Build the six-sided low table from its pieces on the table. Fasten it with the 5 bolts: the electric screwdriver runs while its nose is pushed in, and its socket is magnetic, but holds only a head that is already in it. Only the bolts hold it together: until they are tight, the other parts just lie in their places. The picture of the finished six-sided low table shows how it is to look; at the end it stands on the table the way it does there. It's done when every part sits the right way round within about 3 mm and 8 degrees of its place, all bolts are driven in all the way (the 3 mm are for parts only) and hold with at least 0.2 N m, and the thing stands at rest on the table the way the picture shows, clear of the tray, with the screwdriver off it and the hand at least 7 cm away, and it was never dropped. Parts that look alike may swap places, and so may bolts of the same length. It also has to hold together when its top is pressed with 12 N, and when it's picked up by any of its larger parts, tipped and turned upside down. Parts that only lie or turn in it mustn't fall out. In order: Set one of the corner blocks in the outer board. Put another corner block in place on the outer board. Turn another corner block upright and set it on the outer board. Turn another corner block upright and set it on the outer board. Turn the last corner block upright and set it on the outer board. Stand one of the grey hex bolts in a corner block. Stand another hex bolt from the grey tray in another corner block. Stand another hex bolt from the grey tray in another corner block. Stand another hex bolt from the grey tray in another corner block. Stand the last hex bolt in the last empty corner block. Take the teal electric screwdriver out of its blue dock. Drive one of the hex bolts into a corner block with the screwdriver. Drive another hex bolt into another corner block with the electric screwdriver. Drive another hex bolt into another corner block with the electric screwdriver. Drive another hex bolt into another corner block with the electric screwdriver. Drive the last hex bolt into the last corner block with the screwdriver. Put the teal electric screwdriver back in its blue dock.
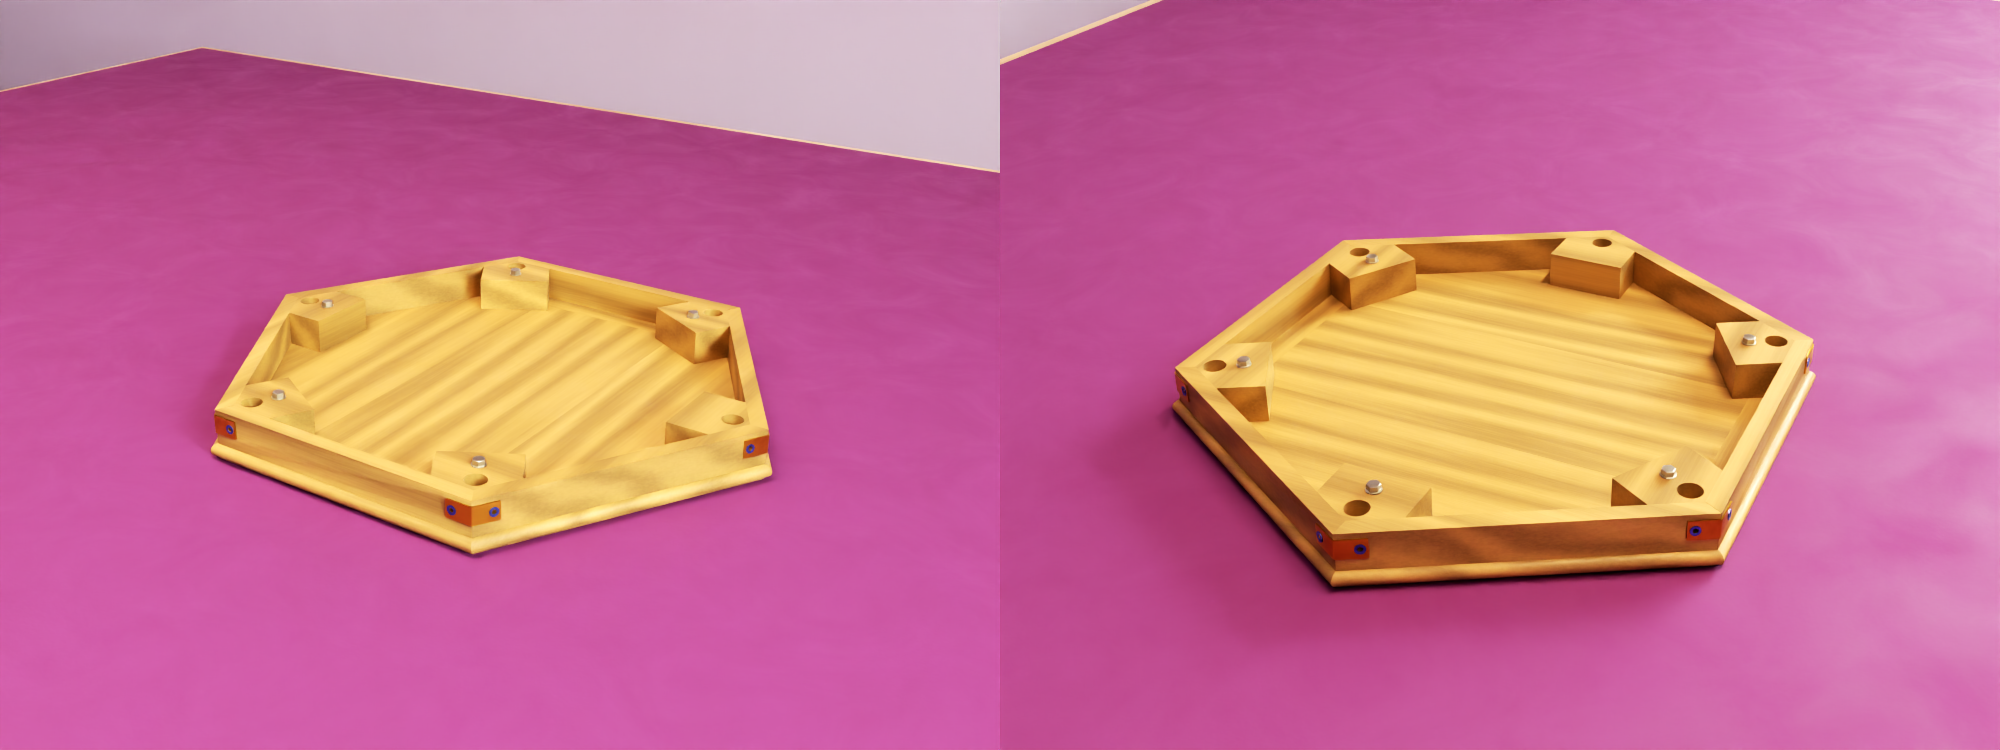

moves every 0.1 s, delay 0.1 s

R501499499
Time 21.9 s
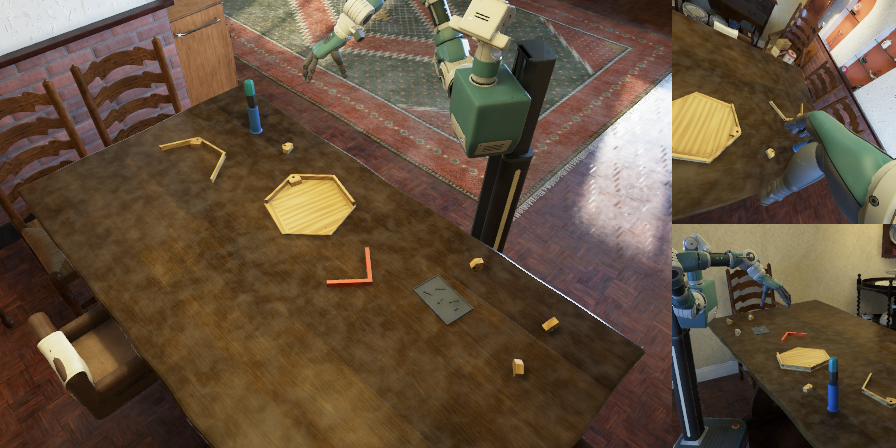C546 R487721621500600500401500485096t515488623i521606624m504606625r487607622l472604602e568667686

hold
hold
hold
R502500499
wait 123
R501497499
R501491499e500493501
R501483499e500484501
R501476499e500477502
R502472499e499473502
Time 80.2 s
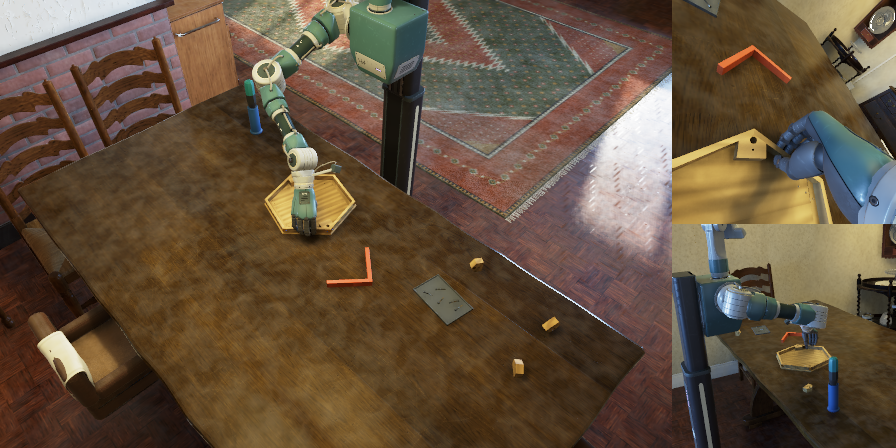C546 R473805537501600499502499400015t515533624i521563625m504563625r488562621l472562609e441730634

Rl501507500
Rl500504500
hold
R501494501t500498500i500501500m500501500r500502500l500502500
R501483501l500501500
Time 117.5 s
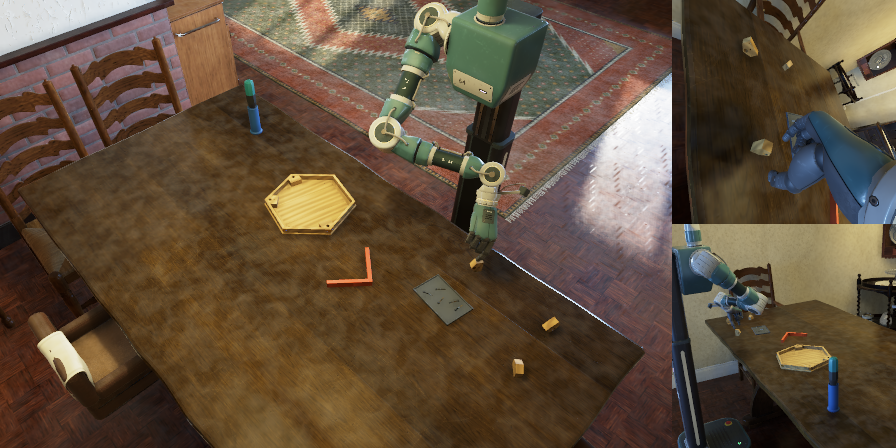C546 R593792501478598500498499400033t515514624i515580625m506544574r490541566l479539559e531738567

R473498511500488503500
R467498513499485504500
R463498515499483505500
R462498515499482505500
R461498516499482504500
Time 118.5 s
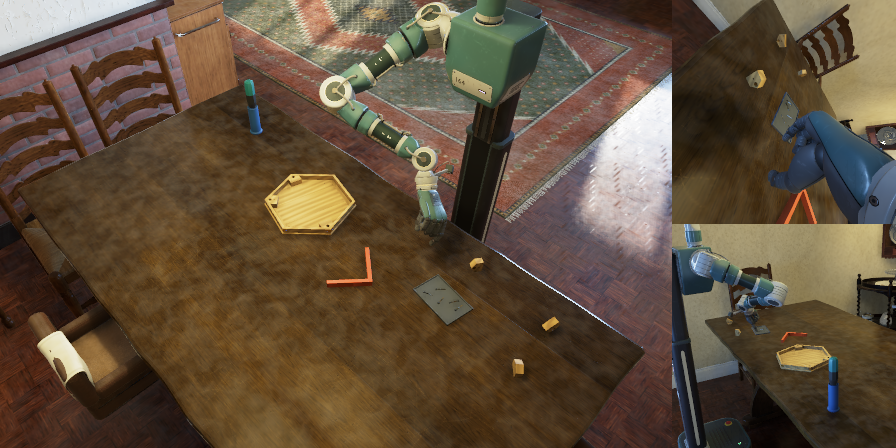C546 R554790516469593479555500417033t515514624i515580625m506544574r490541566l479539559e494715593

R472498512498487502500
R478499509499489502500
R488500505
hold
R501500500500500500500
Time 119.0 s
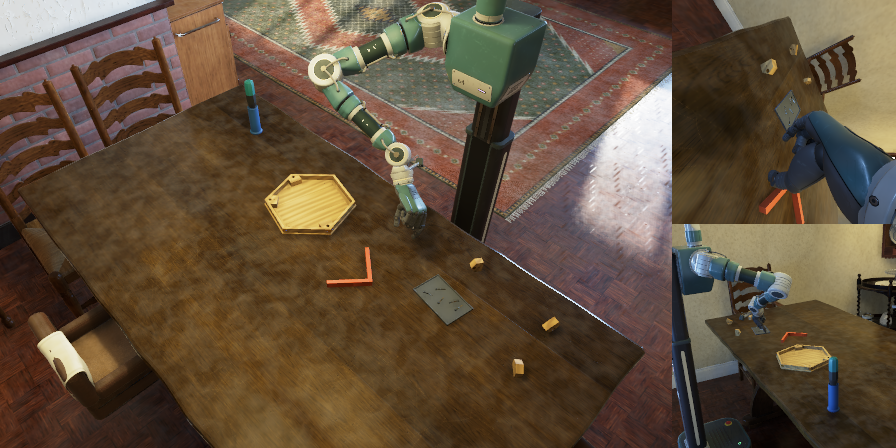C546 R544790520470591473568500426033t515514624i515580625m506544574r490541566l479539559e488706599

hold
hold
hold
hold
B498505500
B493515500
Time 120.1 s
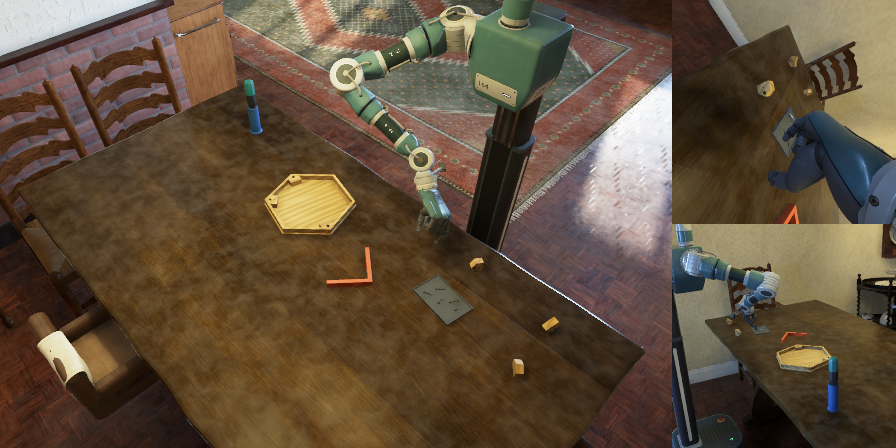C546 R567789511470591472568500426033t515514624i515580625m506544574r490541566l479539559e511706590

B472557500
B474553500
B477546499
B482537499
B487527500
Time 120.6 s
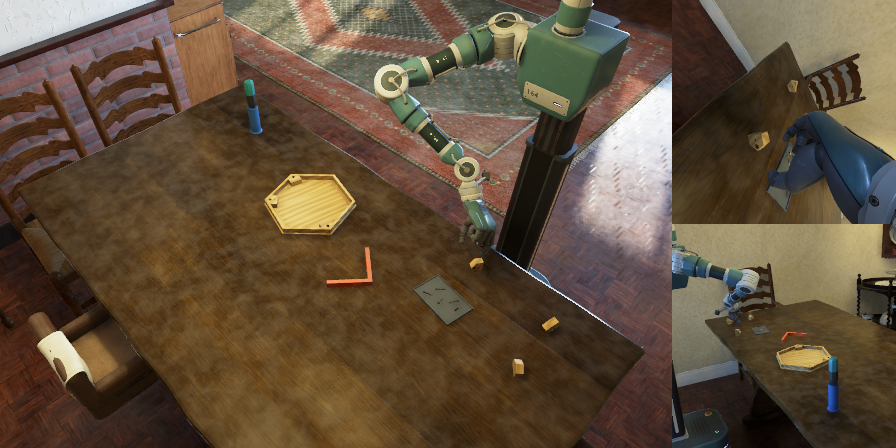C546 R594790500470591473567500426033t515514624i515580625m506544574r490541566l479539559e538706580

B493514500
hold
hold
hold
hold
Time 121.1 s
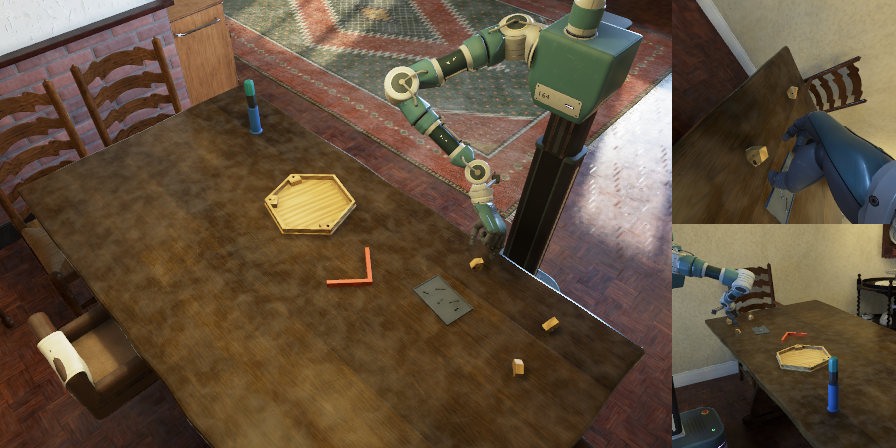C546 R596790499470591472567500426033t515514624i515580625m506544574r490541566l479539559e541706579

hold
hold
hold
hold
hold
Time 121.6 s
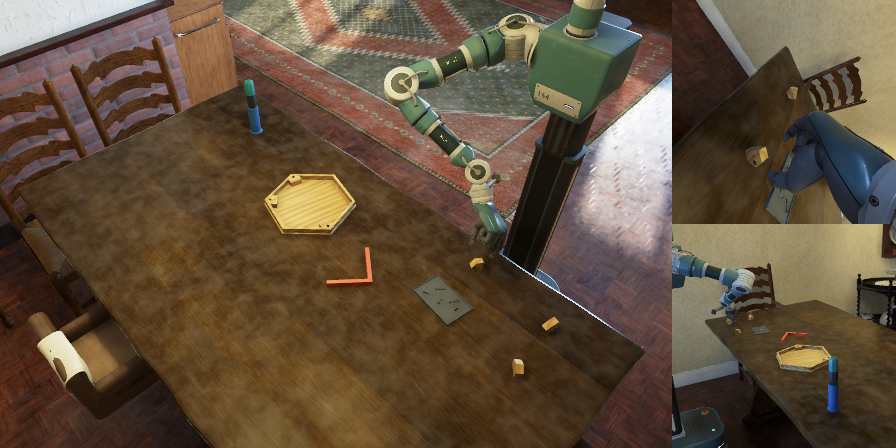C546 R597790499470591472567500426033t515514624i515580625m506544574r490541566l479539559e541706579

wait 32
Rt500501500i500499500
R500491500502501500500t500504500i500497500
R498479500504503499500t501509499i501491499m500500498r500500498l500500499
R496465500506505498500t501517497i501483497m500500497r500500497l501500497
R494457501509507497500t502524495i503477495m500500497
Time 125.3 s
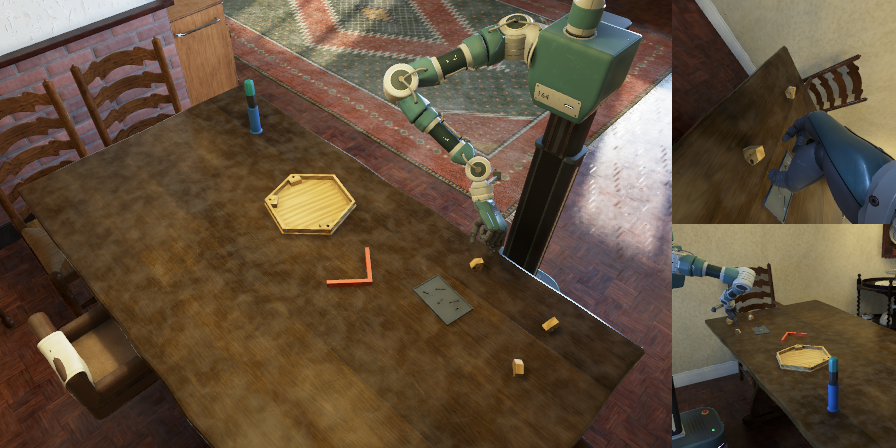C546 R596784499471593477565502424025t515520624i515574625m506544573r490541565l478539559e540698577

R492452501511508496500t501521495i502480495m500500497r500500497e495442489
R492453501512509494500t501518495i502484495m500500497r500500497l500500498
R492462502513510493500t499486504i498514504m500499503r500500502l500500502
R494475504513509491500i497517505r500500504l500500502
R495487504512509489500m500500505e504470497
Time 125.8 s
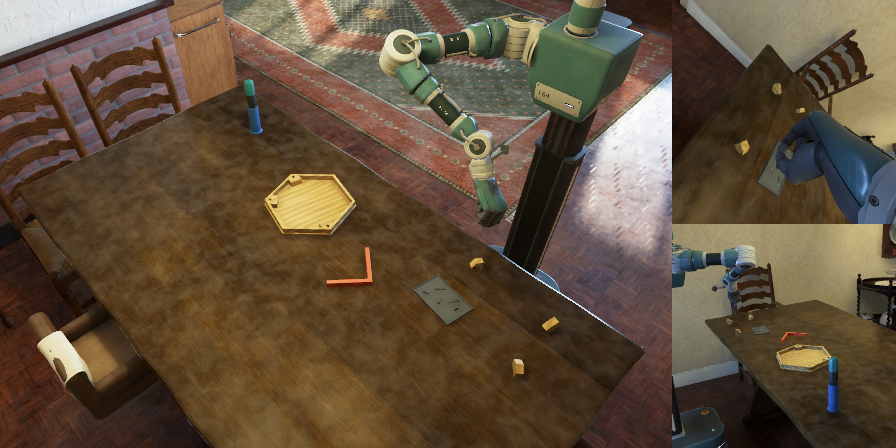C546 R592762501478598500553512416001t516536622i517560623m506543571r490540563l479539557e539672573

R496495504512510488500l500500502
R498499503511509487500
R500500502509508486500
R501500501508509486500
R502500501508509485500
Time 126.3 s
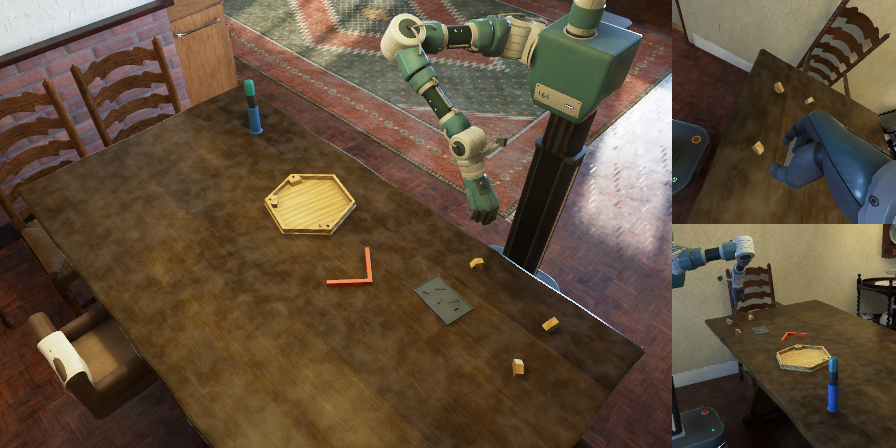C546 R591760503503598520543516411018t515524624i515570625m506543574r490541566l479539560e539668575

R502500500506508485500
R502500498504508484500
R502504497503509484500
R501510496502509484500
R500522494501509484500
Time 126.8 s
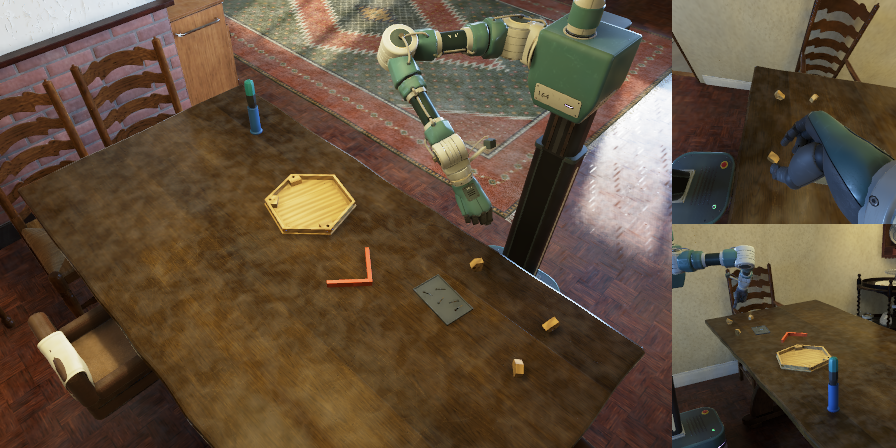C546 R592760503531591526534514407018t515524624i515570625m506543574r490541566l479539560e537678580

R498534493500509484500e503548509
R498544493498508486500
R497549493498508488500
R497550494498508489500
R498547494498507490500e518549503
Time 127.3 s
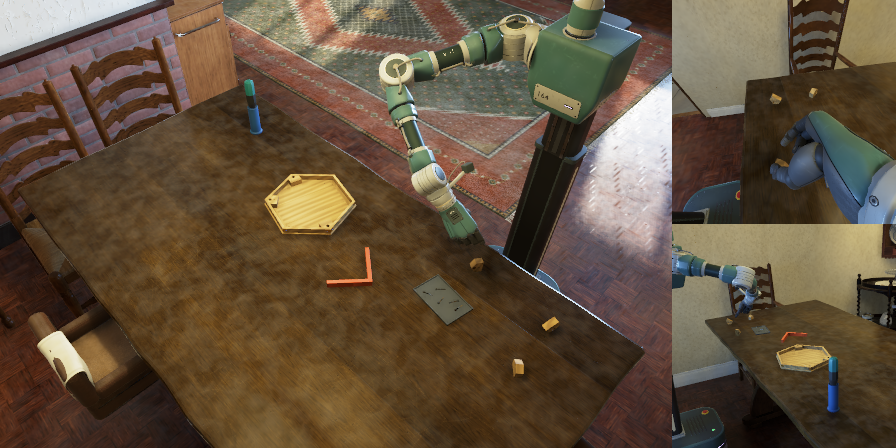C546 R591781499560578517521505402018t515524624i515570625m506543574r490541566l479539560e541709585

R498540495498506492500
R499531496498504494500
R500519498498503497500
hold
hold
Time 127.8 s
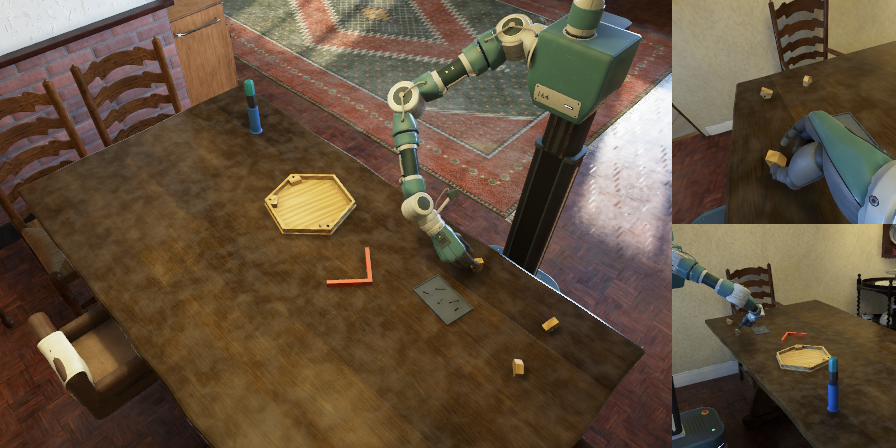C546 R590797496570571510514500401018t515524624i515570625m506543574r490541566l479539560e548723586

hold
hold
hold
R501500500
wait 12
R503503500
R506509500501499500500
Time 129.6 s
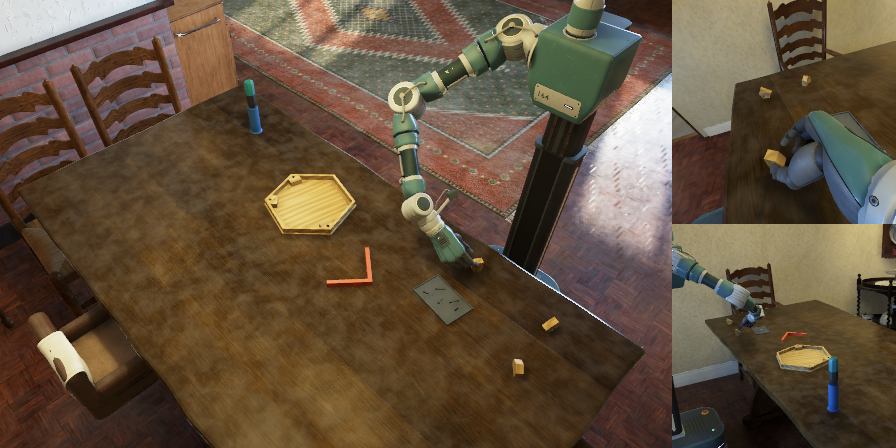C546 R590797496570571509514500401018t515524624i515570625m506543574r490541566l479539560e548723585

R509514500
R509514500
R508512501500499500500
R506510501e504504495
R505507501
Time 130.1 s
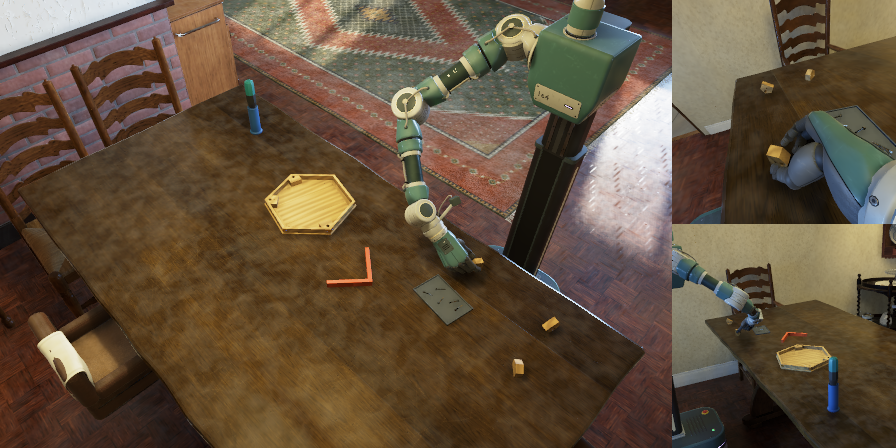C546 R594804497570571511516501401018t515524624i515570625m506543574r490541566l479539560e551727583

hold
hold
Rt499503500i500498500
Rt499505500i500496500
Rt500505500
Rt500504500i500496500
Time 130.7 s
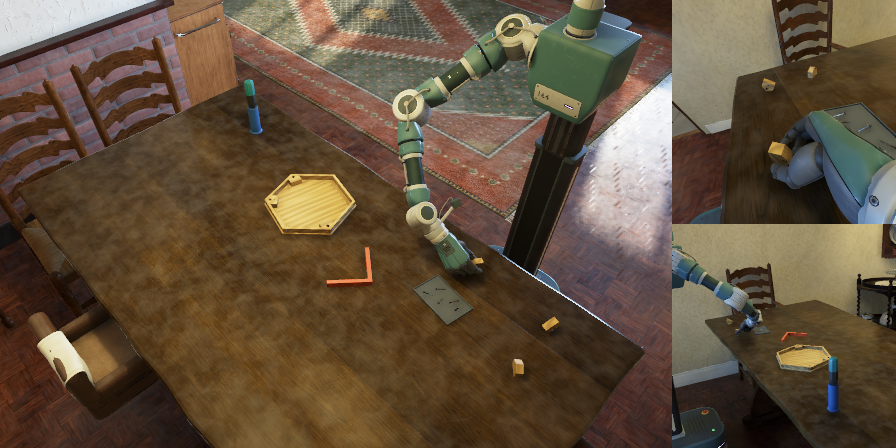C546 R595805497570571511516501401014t515527624i515568625m506543574r490541566l479539560e551727583

Rt500504500i500496500
Ri500496500
Rt500504500i500496500
Rt500504500i500496500
Rt500499500i500497500
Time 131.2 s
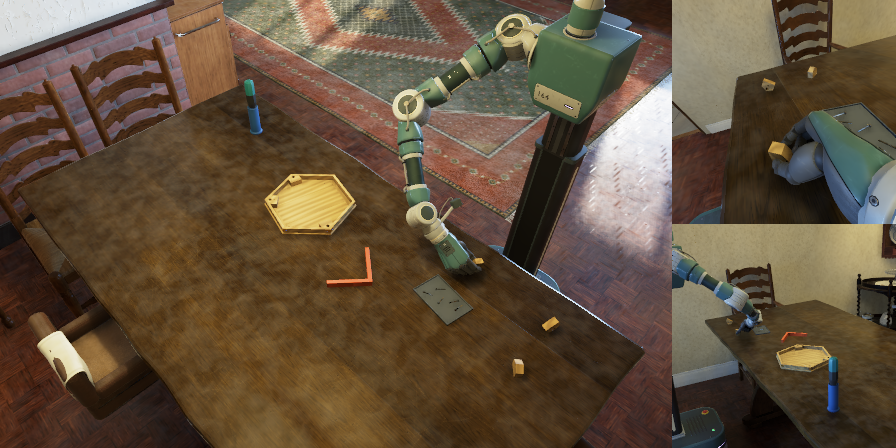C546 R595805497570571511516501401007t515532624i515563625m506543574r490541566l479539560e551727583

Rt501503499i501496499m500500499
Rt501508497i501492497m500500497r500500497l500500498
Rt501511497i501492497
Rt501511497i501491497m500500497r500500497l501500497
Rm500500497r500500497
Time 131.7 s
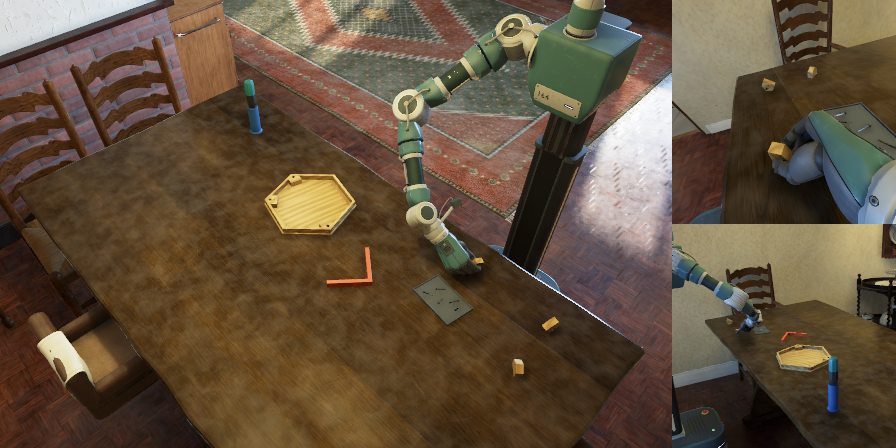C546 R594805497570571511516501401005t515532624i515561625m506544572r490541563l479539558e551727583

Rm500500497l501500498
Rm500500497r500500497l500500498
Rm500500497l500500498
Rm500500497r500501497l500500498
Rm500500497l500500498
Rm500500497r500501497l500501498
R501497500m500500497l500501498
R501486500m500501498r500501498
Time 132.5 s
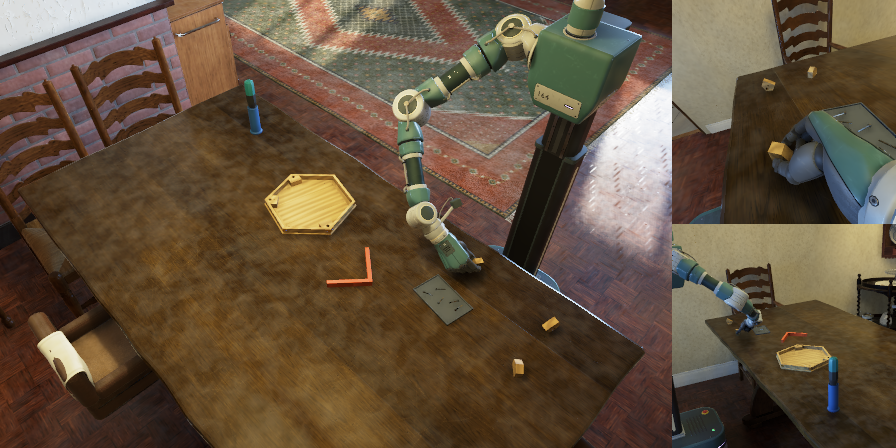C546 R595805497570571511516501401005t515533624i515561625m507544565r490541557l479540553e551727583

R500473499l500501499
R496462496r499501499
R493457493500500502500r499501499l500501499
R491460492499500505500e484467499
R491464492499500509500r500501500
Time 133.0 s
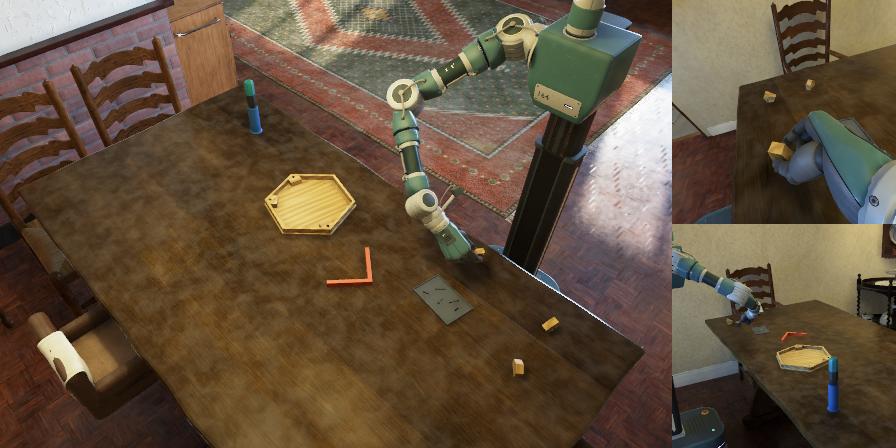C546 R592788495568572511515501401006t515533624i515561625m507545563r490543556l478542551e544715584

R487461490498500511500
R485456488498500511500
R483453488498500511500e489455494
R482453487499500512500
R480453487498500513500
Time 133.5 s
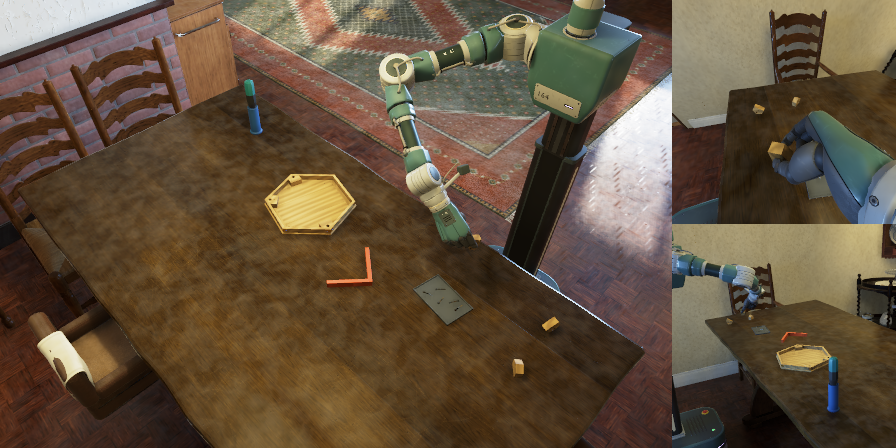C546 R583767489553584508515500401006t515533624i515561625m507545563r490543556l478542551e537691582

R479456488498499513500
R479465492498499515500
R480475494498500518500e501461496
R483484497497500519500
R485489498497500519500e505463494
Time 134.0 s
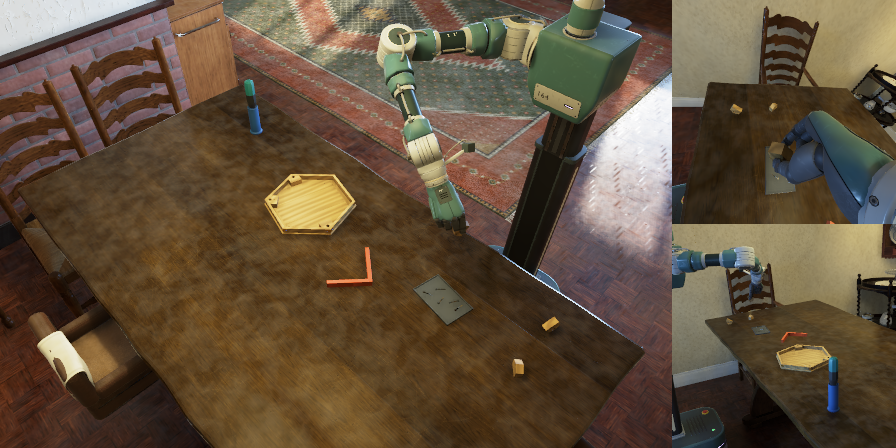C546 R571750485531595505515501401006t515533624i515561625m507545563r490543556l478542551e537675581

R485494501497500519500
R484495502497500519500e506475498
R485498504497500518500e502489502
R486502504497500518500e499502505
R485504504497500519500e496511506
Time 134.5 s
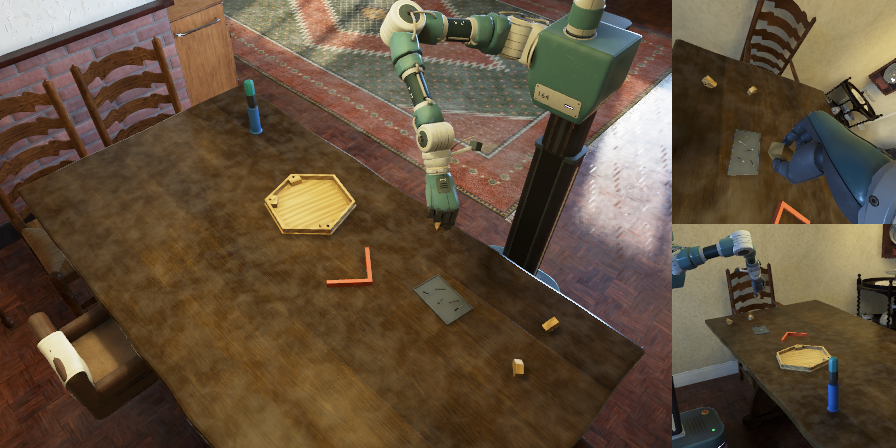C546 R560747485494600499515500401006t515533624i515561625m507545563r490543556l478542551e539660580

R486508505497500519500
R487511506497500519500
R489518507497499519500
R489530511497500518500
R490541515497500516500
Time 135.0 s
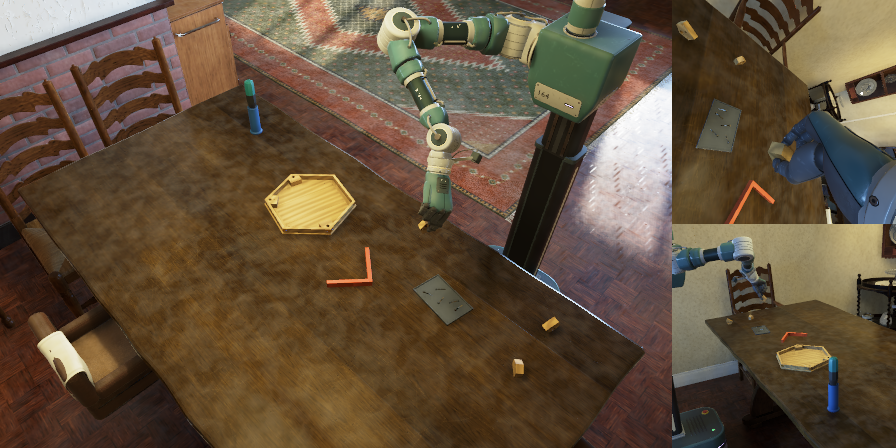C546 R551753488461592494515500401006t515533624i515561625m507545563r490543556l478542551e537672583

R493547517498500514500e498542505
R497547516498500512500
R500545514498499510500
R499541514498499510500e504535503
R499540514499500509500
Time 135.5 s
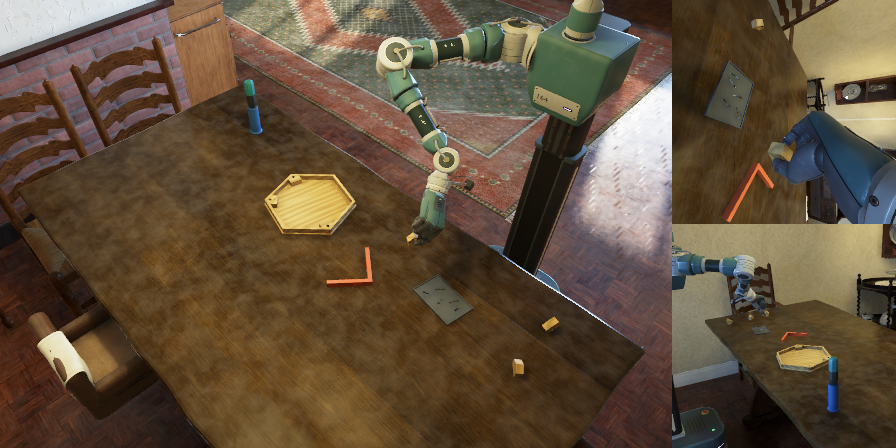C546 R547777496443581491515500401006t515533624i515561625m507545563r490543556l478542551e537693585

R500537512499500509500
R500534511498500510500
R500529509498500509500e508525499
R500526508499500505500
R500524505
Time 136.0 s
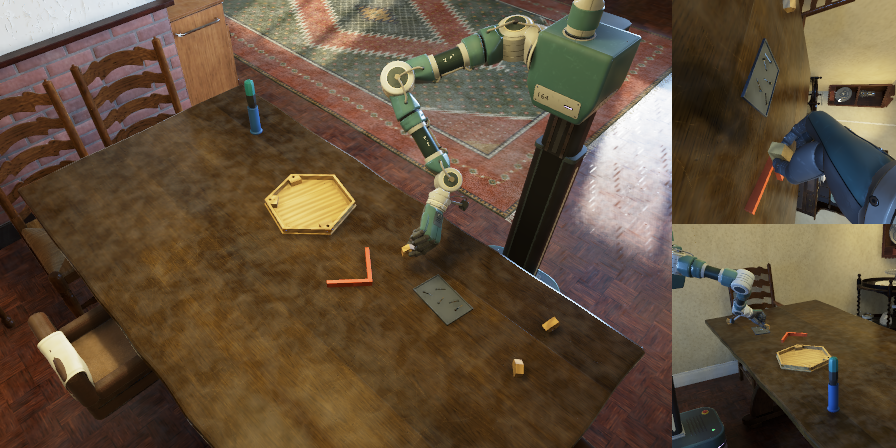C546 R546793502431572489515500401006t515533624i515561625m507545563r490543556l478542551e540706585

R501522504
R501519502
R502515501e504508496
R502511500
R502506500
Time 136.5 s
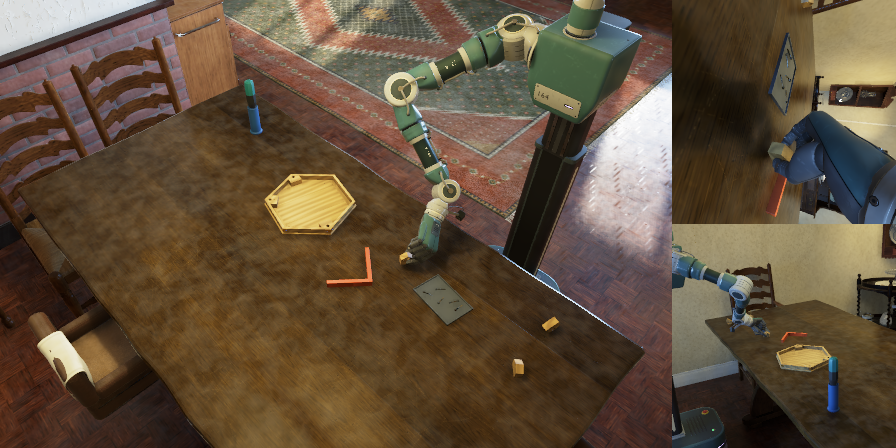C546 R546805503430571489515500401006t515533624i515561625m507545563r490543556l478542551e543713584

hold
hold
hold
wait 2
R501500500
R501502500
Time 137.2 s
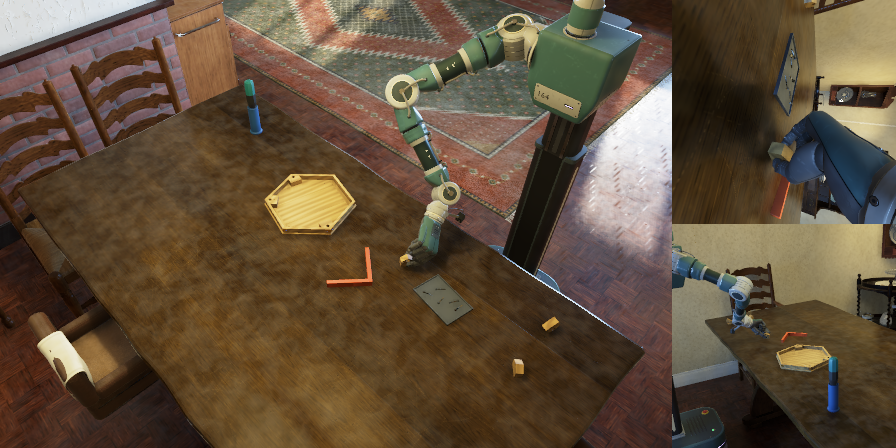C546 R546806504430571489515500401006t515533624i515561625m507545563r490543556l478542551e544714584

R501503500
R501503500
R501503500
R501499500
hold
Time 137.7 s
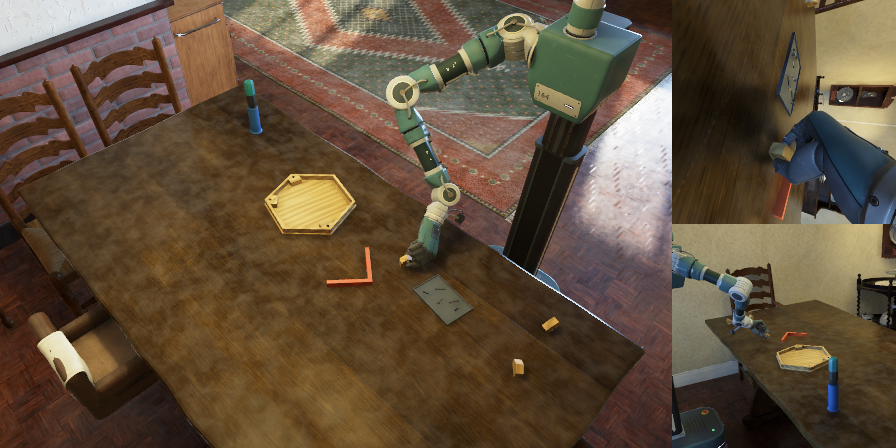C546 R546807504430571489515500401005t515533624i515561625m507545563r490543556l478542551e544715584

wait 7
Rt501508498i501493498
Rt500503499i500497499
Rt500499500i500501500
Ri500501500
Rt500498500i500502500
Rt500498500i500502500
Rt500494500i500505500m500500501r500499501l500500501
Rt500493500i500505500m500499505r500498503l500499504
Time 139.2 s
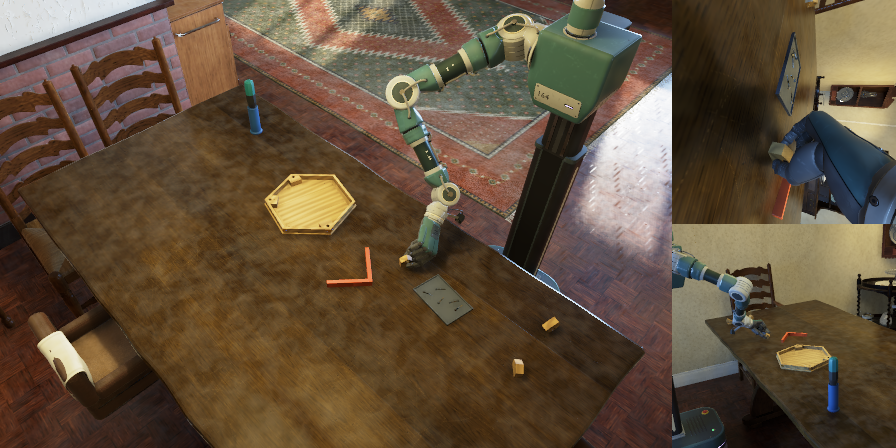C546 R546807504430571489515500401010t515530624i515565625m507545563r490543556l478542551e544715584

Ri500504500m500498507l501497504
Ri500503500m500499507r500498506l500499504
Rm499500506r500500504
Rr500500503l500500502
Rm500500502r500500502
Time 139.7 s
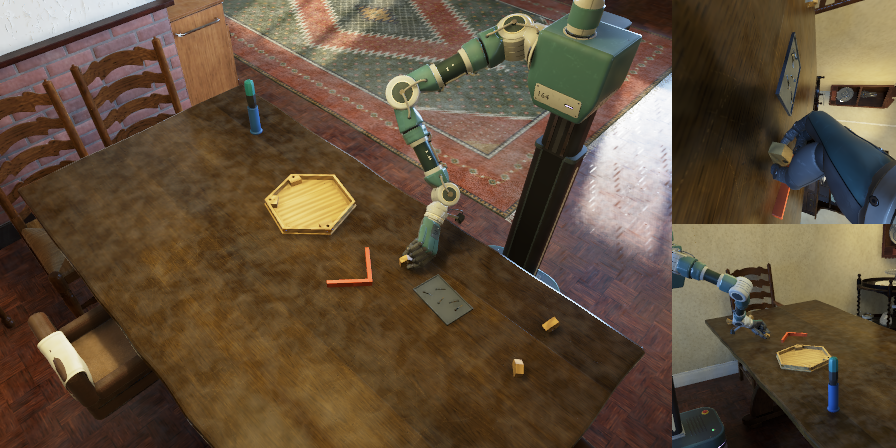C546 R546807504430571489515500401018t515524624i515571625m506543572r490541562l478540556e544715584

Rm500500502r500500502l501500502
Rr500500502
R501499500r500500502l500500502
hold
Rr500500501
Rl501499501
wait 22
R502498500
R506488501
R510477501
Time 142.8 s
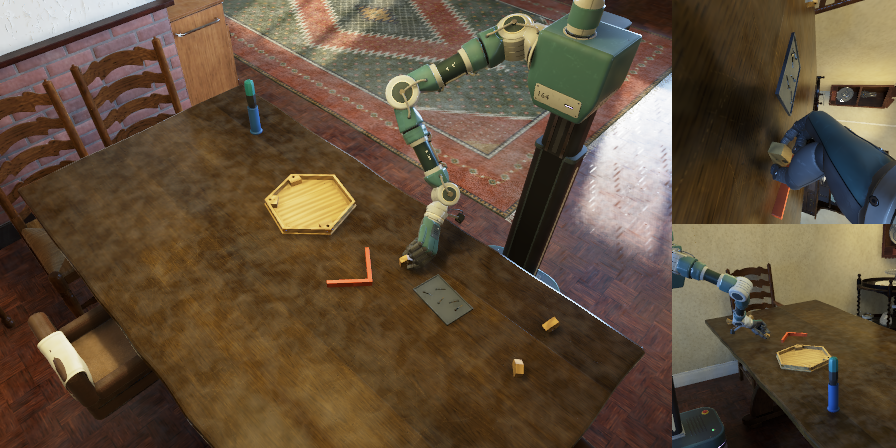C546 R546806504430571489515500401019t515523624i515571625m506543574r490541566l479539560e543714584

R510475503501502498500
R508480503501504496500t500499500
R503488502501507493500e496490500
R501495500501510491500i500501500
R500497499500512489500
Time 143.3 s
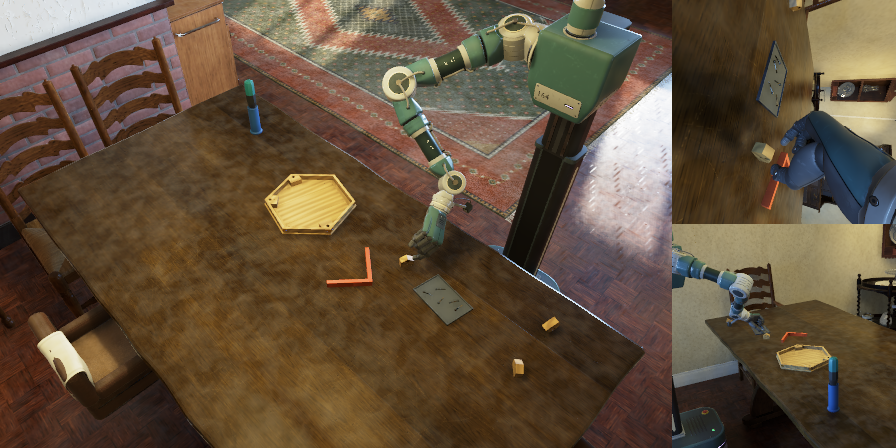C546 R549797505435576495508500400019t515523624i515571625m506543574r490541566l479539560e541708586

R499498499500513487500t501499500
R498498500500514486500
R498498500499514486500t500498500i499501500
R498498501498514487500
R498498501497514487500t500498500i500502500e499497505
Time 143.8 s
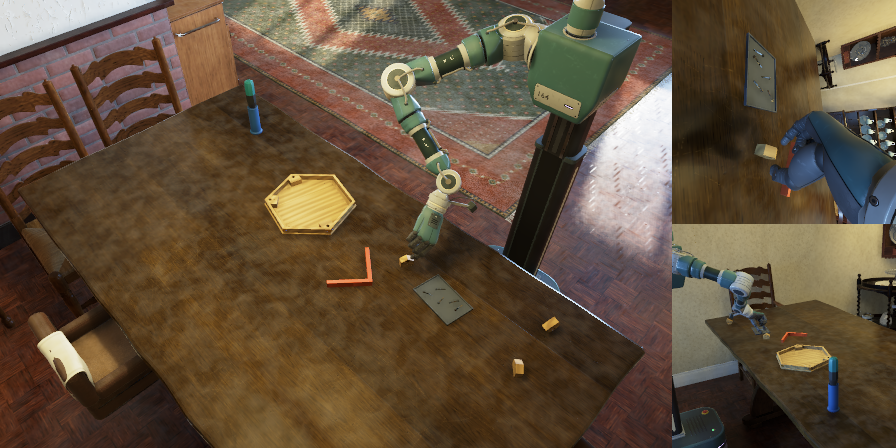C546 R549797505456589508483500401022t515521624i515572625m506543574r490541566l479539560e541708588

R498499501496514487500i500501500
R497499501496513487500i500501500
R497500502496513487500i500501500
R497498501494514487500t500499500
R498499502494514488500i500501500
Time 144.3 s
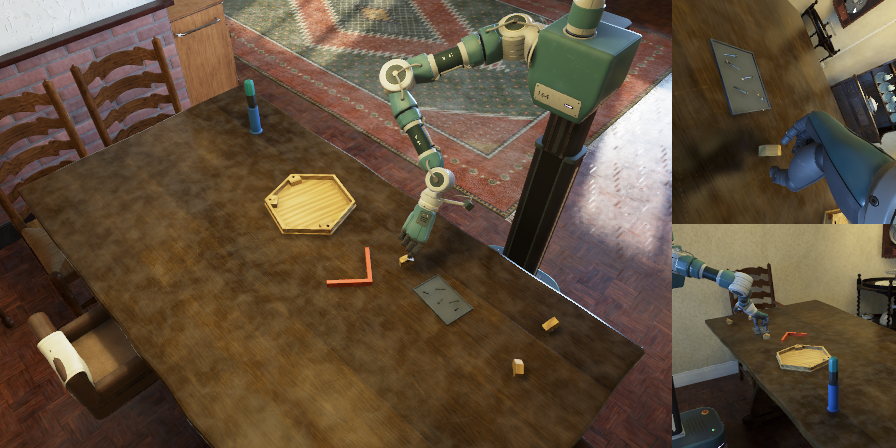C546 R548797506481598509459500409024t515520624i515574625m506543574r490541566l479539560e540708592

R497500503493514488500t500498500i500501500
R497501503493514489500
R497501503492513489500t500498500i500502500e501503513
R498500502491513489500i500501500
R498500503491514490500i500501500
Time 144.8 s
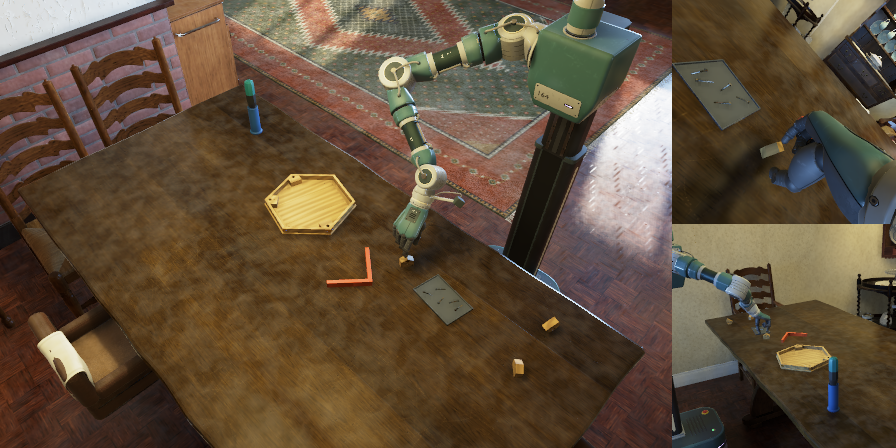C546 R547797507503600497437500422027t515518624i515576625m506543574r490541566l479539560e541710600

R498501504491514490500i500501500
R498501503490513491500t500499500
R498501503489513491500i500501500
R499502503489514492500t500498500i500501500
R498502504489514493500i500501500
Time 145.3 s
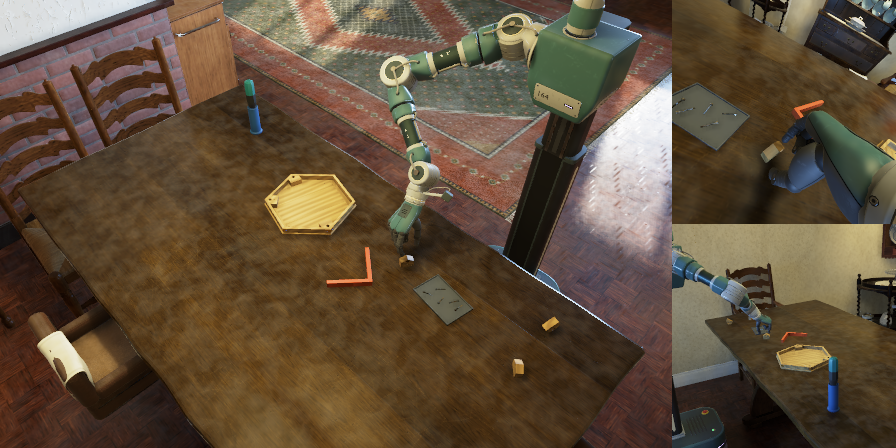C546 R546798508518595476420500440028t515517624i515577625m506543574r490541566l479539560e545715608

R499501503489513493500t500498500i500502500
R499501504488513494500
R499501504488514494500e511513515
R500502503487513495500
R500502502487513496500t501499500i500501500
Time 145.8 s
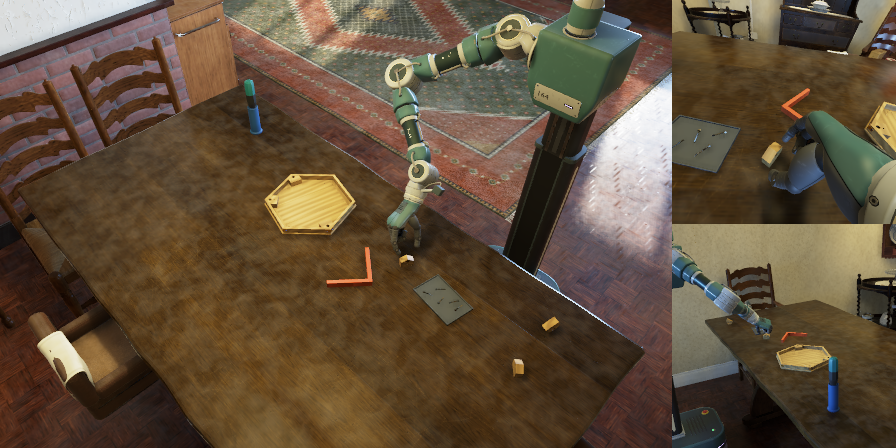C546 R544798509520585452408500462031t515515624i515579625m506543574r490541566l479539560e550723616

R500502503488513496500
R500501503489512497500t500499500i500501500
R500502503490510498500
R501502502492508499500
R501501501495505499500e504505502
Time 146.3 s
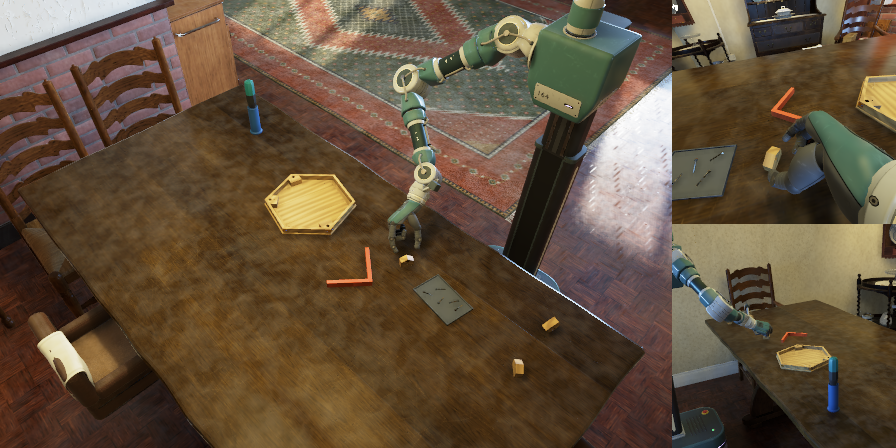C546 R544799510513573433402500482033t515514624i515580625m506543574r490541566l479539560e558731622

hold
hold
R501499500
hold
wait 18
R501499500501500501500
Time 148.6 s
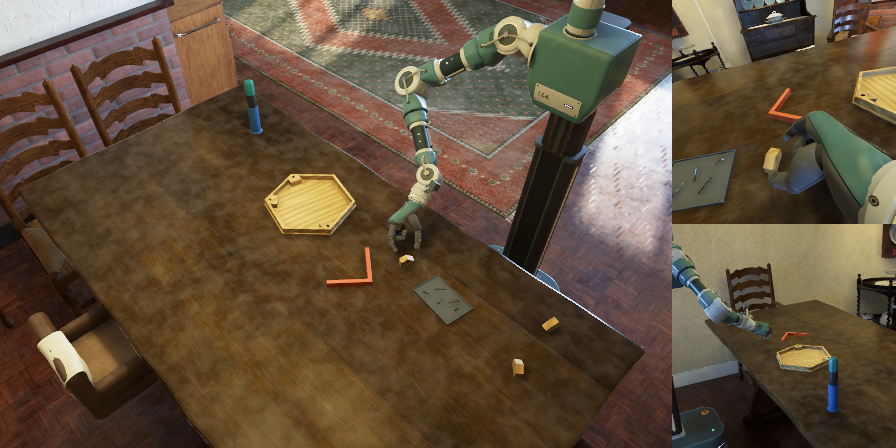C546 R544799510511571430401500485033t515514624i515580625m506543574r490541566l479539560e558731621

R501499498504500501500
R502498496509500501500
R502498494513500502500
R503498493516500503500
R503498493518500503500
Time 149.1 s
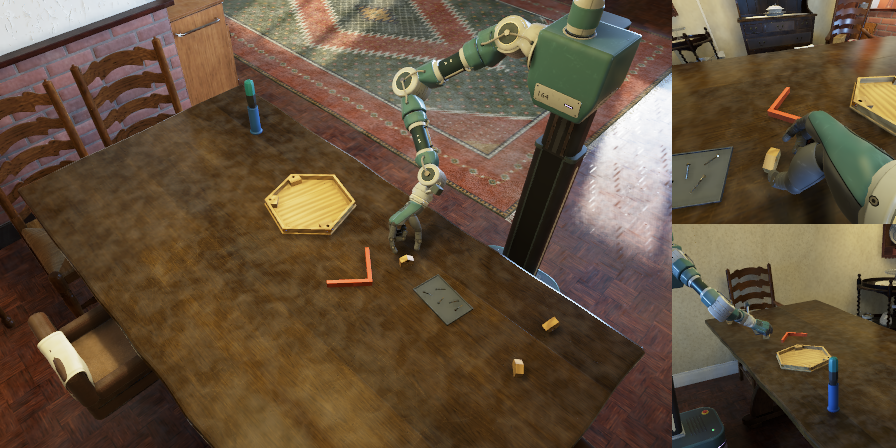C546 R544799508509582443401500485033t515514624i515580625m506543574r490541566l479539560e554729615

R503498493519500503500
R503498492520499503500
R502498492520500503500
R502499492520500503500e495496465
R503499492519500503500
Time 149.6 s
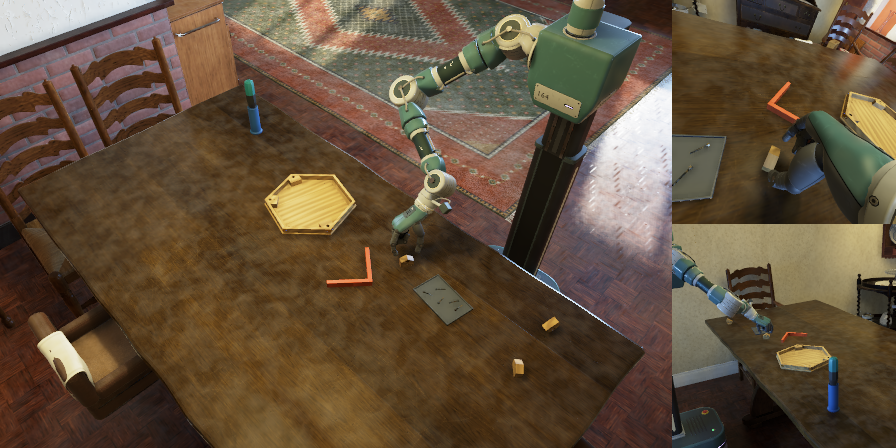C546 R544799505504597475401500485033t515514624i515580625m506543574r490541566l479539560e551728599

R502498492519500504500
R503499492520500504500
R503499492520500503500
R502500492519500503500
R502500492519500503500
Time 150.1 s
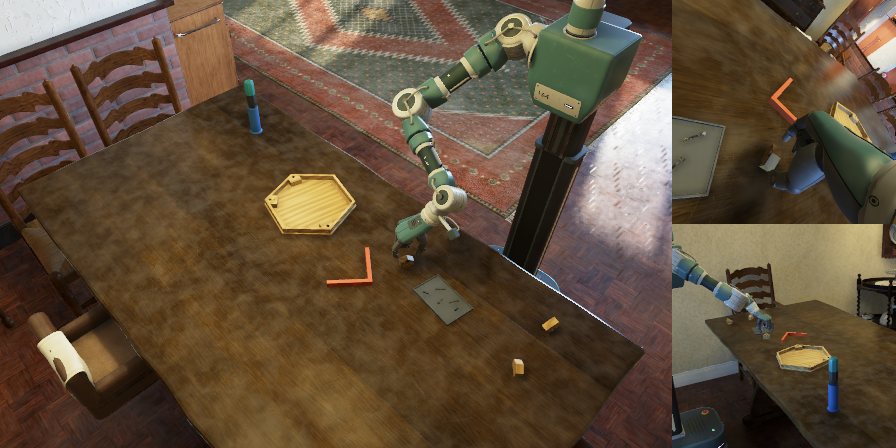C546 R544799503499599510401500485033t515514624i515580625m506543574r490541566l479539560e552728580

R503500492520500503500
R503500491520500504500e512496459
R503501492519500504500
R502500492519500503500
R502500493519500503500
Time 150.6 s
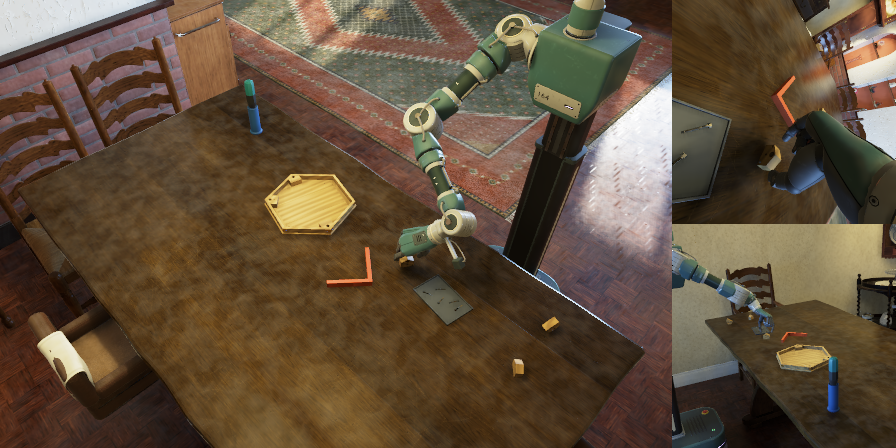C546 R545799500494589545401500485033t515514624i515580625m506543574r490541566l479539560e559727560

R502501493518500503500
R502501493517500503500
R502501494515500503500
R502500496512499503500
R502500498507499502500
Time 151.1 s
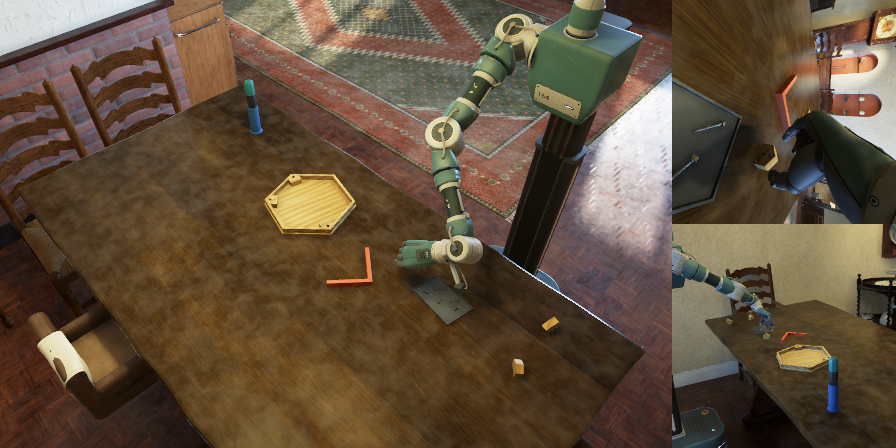C546 R545799497490572569401500485033t515514624i515580625m506543574r490541566l479539560e572726543

hold
hold
hold
hold
R501499500
hold
